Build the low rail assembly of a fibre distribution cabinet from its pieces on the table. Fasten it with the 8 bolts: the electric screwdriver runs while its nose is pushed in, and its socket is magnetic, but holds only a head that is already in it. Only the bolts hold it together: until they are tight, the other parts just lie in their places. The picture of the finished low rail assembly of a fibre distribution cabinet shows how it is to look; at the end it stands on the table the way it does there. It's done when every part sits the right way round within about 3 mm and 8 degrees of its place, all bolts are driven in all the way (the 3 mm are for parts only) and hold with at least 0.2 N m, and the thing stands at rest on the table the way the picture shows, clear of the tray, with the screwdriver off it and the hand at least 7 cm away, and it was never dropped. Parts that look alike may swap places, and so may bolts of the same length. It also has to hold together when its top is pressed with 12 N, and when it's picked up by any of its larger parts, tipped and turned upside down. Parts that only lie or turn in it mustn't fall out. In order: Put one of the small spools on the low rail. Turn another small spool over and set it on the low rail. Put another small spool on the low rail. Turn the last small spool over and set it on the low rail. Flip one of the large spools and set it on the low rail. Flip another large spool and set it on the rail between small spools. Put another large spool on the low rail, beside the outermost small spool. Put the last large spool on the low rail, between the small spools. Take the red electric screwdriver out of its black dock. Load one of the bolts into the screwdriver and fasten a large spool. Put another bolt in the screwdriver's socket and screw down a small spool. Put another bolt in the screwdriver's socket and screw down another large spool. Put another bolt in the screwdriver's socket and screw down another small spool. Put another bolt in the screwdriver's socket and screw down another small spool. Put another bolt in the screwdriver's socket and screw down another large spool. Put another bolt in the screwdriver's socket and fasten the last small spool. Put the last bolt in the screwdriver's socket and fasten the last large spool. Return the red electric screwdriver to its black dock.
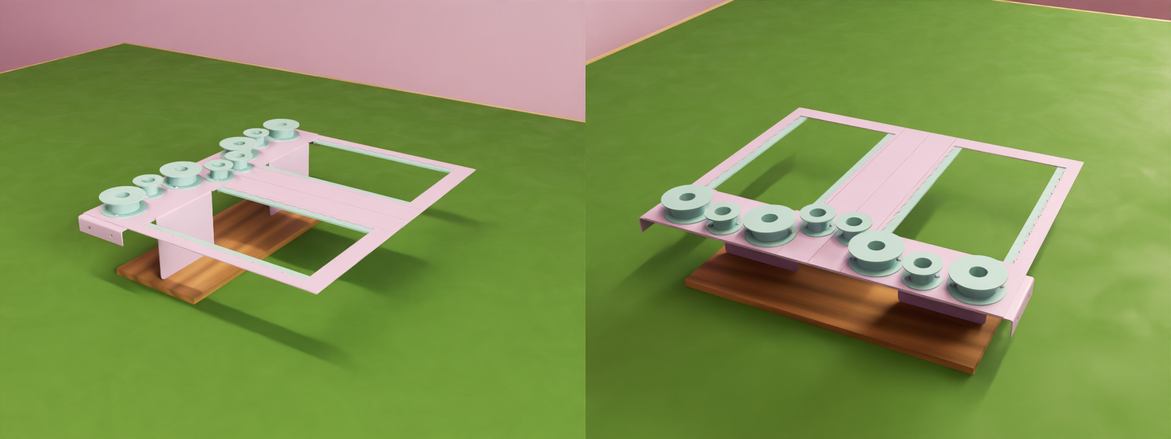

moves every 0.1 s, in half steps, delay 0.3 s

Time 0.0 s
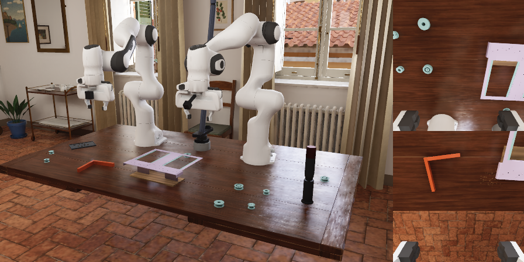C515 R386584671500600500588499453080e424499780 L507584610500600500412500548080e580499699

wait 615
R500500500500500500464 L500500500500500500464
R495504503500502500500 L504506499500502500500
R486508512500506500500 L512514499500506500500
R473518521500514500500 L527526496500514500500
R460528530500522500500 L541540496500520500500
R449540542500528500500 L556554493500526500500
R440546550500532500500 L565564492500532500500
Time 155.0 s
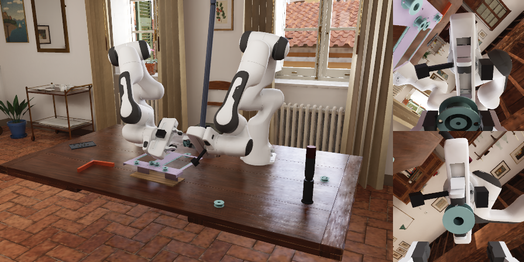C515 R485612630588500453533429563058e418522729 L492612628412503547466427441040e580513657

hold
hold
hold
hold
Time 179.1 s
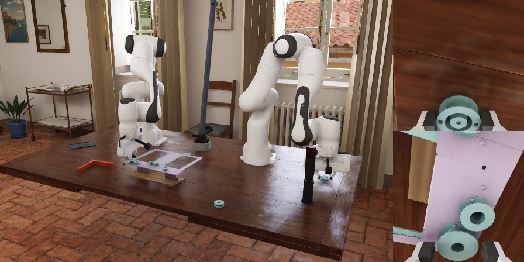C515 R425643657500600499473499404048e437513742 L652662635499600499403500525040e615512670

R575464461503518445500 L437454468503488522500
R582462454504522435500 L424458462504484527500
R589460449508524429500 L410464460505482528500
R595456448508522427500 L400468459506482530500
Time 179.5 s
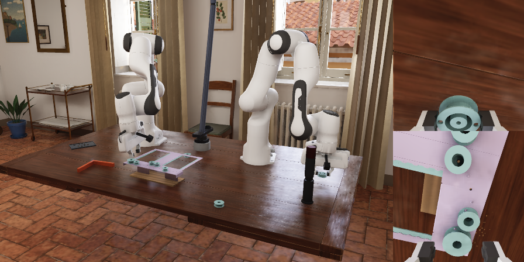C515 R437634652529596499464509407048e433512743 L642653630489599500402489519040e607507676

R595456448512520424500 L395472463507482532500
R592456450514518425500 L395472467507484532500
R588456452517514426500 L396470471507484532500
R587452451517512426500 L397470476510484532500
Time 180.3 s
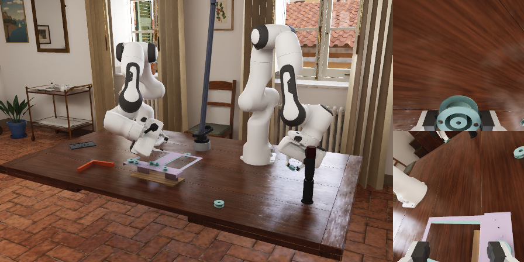C515 R474617632595532495476560424059e426526725 L603640618451587503413452493040e593502680

R518492490504502481500 L388476489513486530500
L388480491513486530500
L390480495513488530500
L391478496515490529500
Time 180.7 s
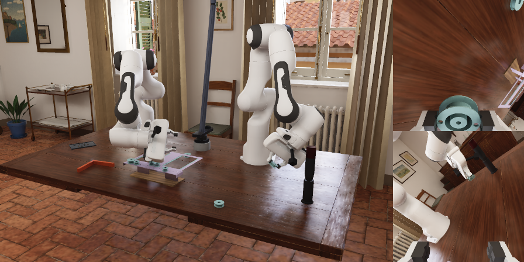C515 R484612627600503494494571429059e425533720 L580635614434575504426436479040e589502681

R500500500 L394474497515490529500
L397470497515490529500
L397466502515490529500
L394466507517492529500
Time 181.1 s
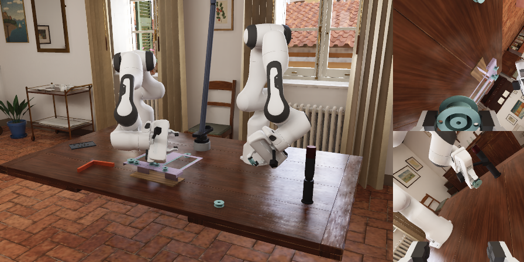C515 R484612627600501494495570429059e425533720 L557630613420560505442426466040e587502679

L390466512517492529500
L391468514516492528500
L393470517516494528500
L393472520519496528500e498508475
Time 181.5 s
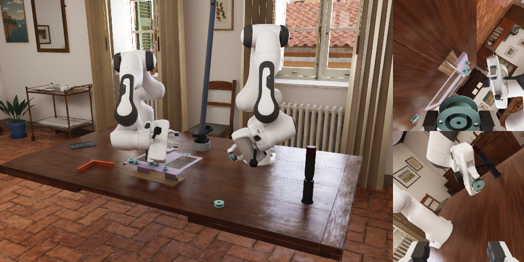C515 R484612626600501493495570429059e425533720 L534623614409542505461421453040e583503678

L396472525519496528500
L400472531519496528500
L413476532518496526500
L426482531516498523500
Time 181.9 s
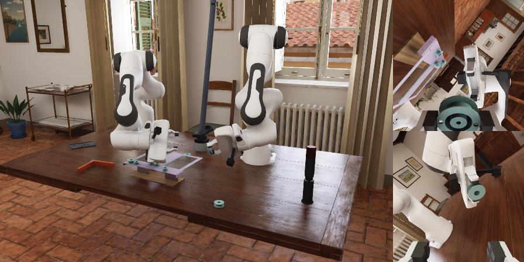C515 R484612626600501494495570429059e425533720 L511617618403522506479422441040e582504674

L445488523511498517500
L462492516508498512500
L480494509504500507500
hold
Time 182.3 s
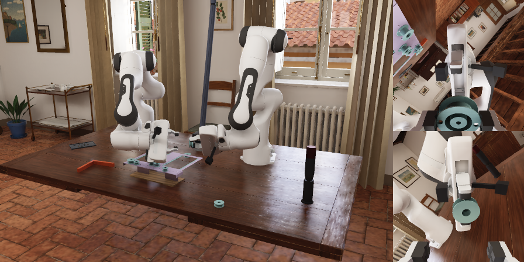C515 R484612626600501493495570429059e425533720 L494612624400504506493427432040e580506669

hold
hold
hold
hold
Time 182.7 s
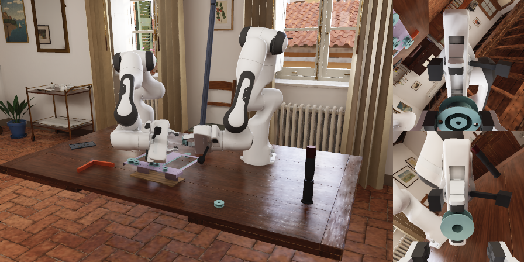C515 R484612626600501493495570429059e425533720 L490611626400500506496429430040e580507667

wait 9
R504500499
R508498497
R513498498
R516498499
R519498499
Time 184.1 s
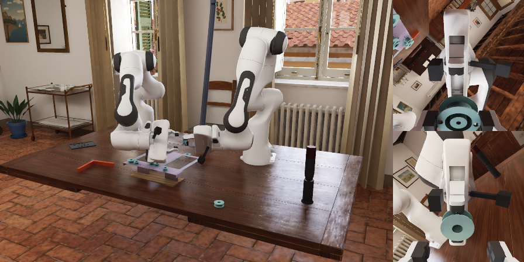C515 R485612626600501494495570429059e425533720 L490611626400500505496429430040e580507667

R521498498
R519498499
R519500499
R513500498
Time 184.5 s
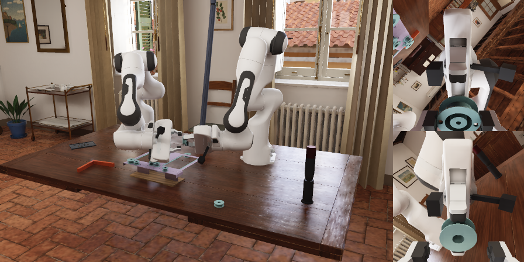C515 R489611626600501494495570429059e427533720 L490611626400500505496429430040e580507667

R509500499500500500477
hold
hold
hold
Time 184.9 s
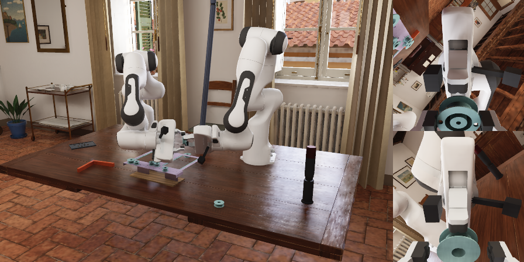C515 R492611626600501494495570429059e428533720 L490611626400500505496429430040e580507667

hold
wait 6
Re456506496
hold
hold
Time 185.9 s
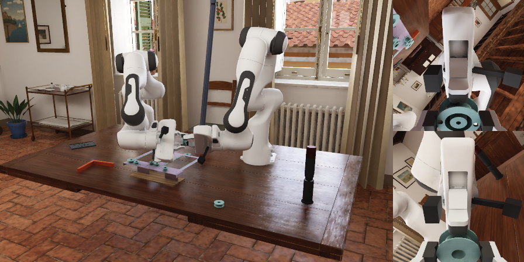C515 R492611626600501494495570429040e428533720 L490611626400500505496429430040e580507667

L500500500
R500500500
hold
L500500500
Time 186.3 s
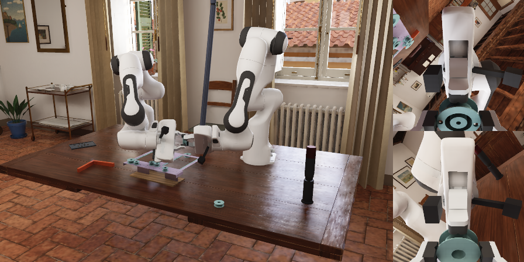C515 R492611626600501494495570429040e422534719 L490611626400500505496429430040e580507667

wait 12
L500500500500500500515
hold
hold
hold
hold
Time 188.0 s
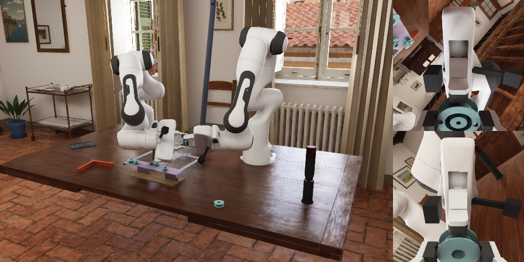C515 R492611626600501493495570429040e422534719 L490611626400500505496429430040e580507667

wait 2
R497500499 L504500499
R494500499 L509502499
R493500500 L515502497
R489500502 L522502497
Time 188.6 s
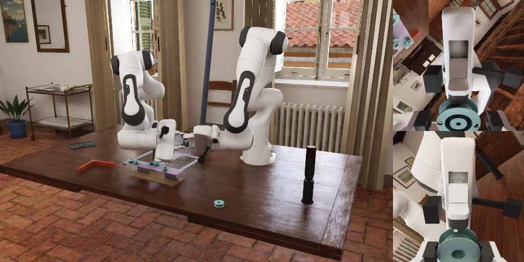C515 R492611626600501494495570429040e422534719 L491611626400500506496429430055e580507667

R482504505499500506500 L529506493497500495500
R472510509496500515500 L532512486492500488505
R463516513493498529500 L534522475484502480500
R455522519489496541500 L534534465476504468500
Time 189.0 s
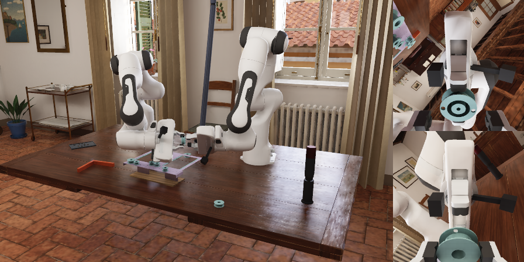C515 R488612626600504493492570429040e422533720 L496612625400503505495428431055e581506668

R445532525484494554500 L532544451470508455500
R436540531483492564500 L531548443464510447497
R434540530484488569500 L532552437462514444500
R434540530485486571500 L535556438463516443500
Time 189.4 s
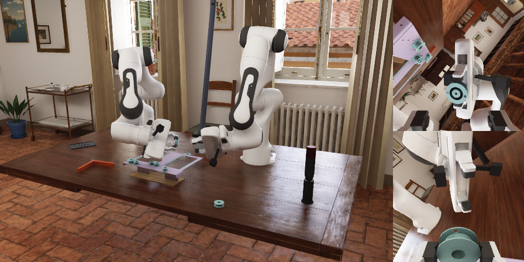C515 R479617630595529494477560423040e423526726 L502619618403524506476421444060e581505670

R435540532485484571500 L536560439465520441500e498516465
R435538532488482571500 L538558438465524441500
R435538532491480572500 L537556436468526442500
R435538532492478571500 L533552439472528441500
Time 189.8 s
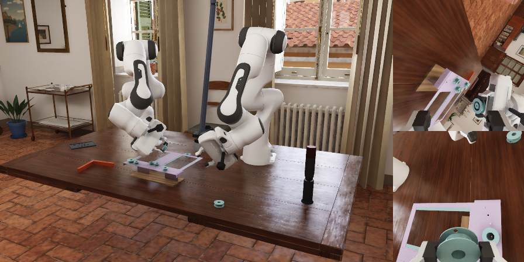C515 R465625637571571495461534415040e428518734 L510631605422562506439426471057e580507666

R435534529494478567500 L533554439475530442500e453526467
R438530525497480563500 L533556439478534442500
R450526522499482552500 L530554441482534445500
R465526519501486538500 L529552447487532449500
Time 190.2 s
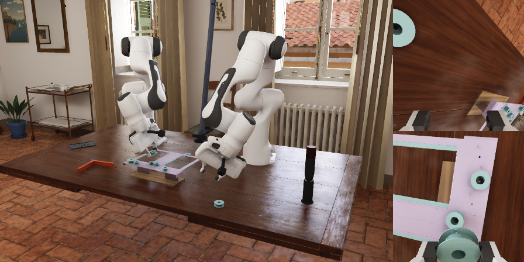C515 R450633644529596498464509407040e434514739 L518642591455589504411455500057e575513658

R479524512501492523500 L522546458491526458500
R490522507501496512500 L519542470493518468500
R498514504 L510530483495510482500
R498508501 L504522492497504492500
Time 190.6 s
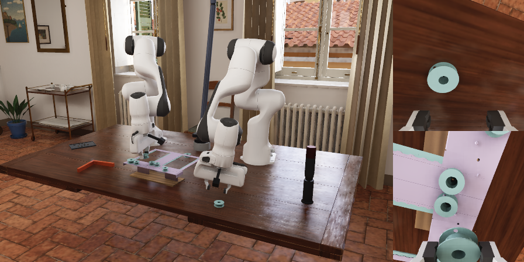C515 R442638647502600499472500404040e438514740 L525653580491600502404491525057e563520652

R502504499 L499514496
L498510501
R500500500 L500504500
hold
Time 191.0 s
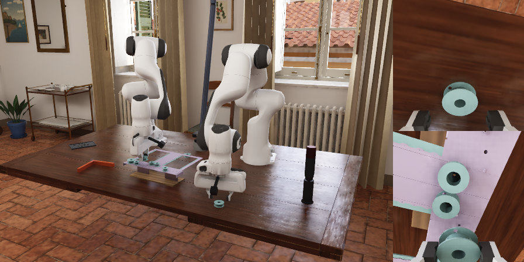C515 R442640648500600499473499404040e438515739 L526658577499600500405499530057e559524649

hold
hold
hold
hold
hold
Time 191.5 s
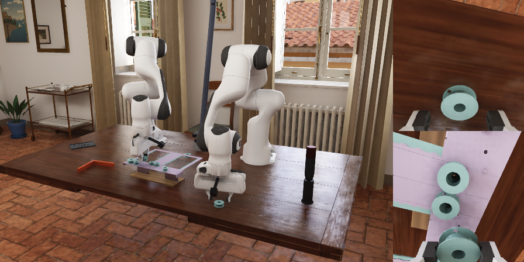C515 R442640648500600499473499404040e438515739 L526659577499600500405499530057e558524649

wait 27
R500502500
R499506498 L498504501
R499512498 L497508499
R500516500 L498512501
R500518500 L500514500
R500518500 L500514500
R498516501 L500512500
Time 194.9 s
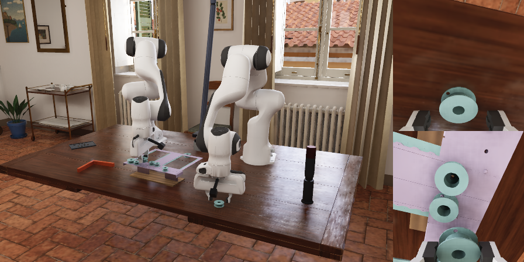C515 R441642647500600499473499404040e439516737 L526660577499600500405499530057e558525648

R500512500 L500508500
R500508500
R500506500 L500502500
R500504500500500500514 L500500500500500500479
